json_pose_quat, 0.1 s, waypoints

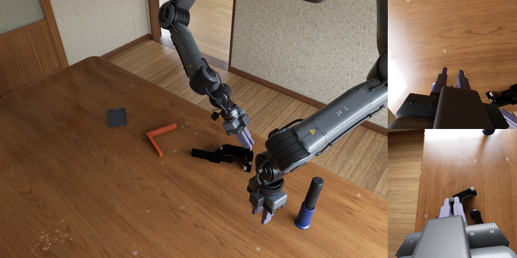R 249 43 833, -9 57 -82, 99 17 0, 11. L 511 246 879, 0 0 -100, -29 -96 1, 27. Base. Camera 1037 435 1664, -58 -48 -66, -63 77 0
{"right": {"position": [0.249, 0.043, 0.833], "rotation": [0.231, -0.615, -0.728, -0.196], "gripper": 0.011}, "left": {"position": [0.511, 0.246, 0.879], "rotation": [0.002, 0.989, -0.145, -0.001], "gripper": 0.027}, "base": [0.000, 0.000, 0.000]}

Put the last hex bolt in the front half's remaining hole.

{"right": {"position": [0.246, 0.040, 0.828], "gripper": 0.000}}
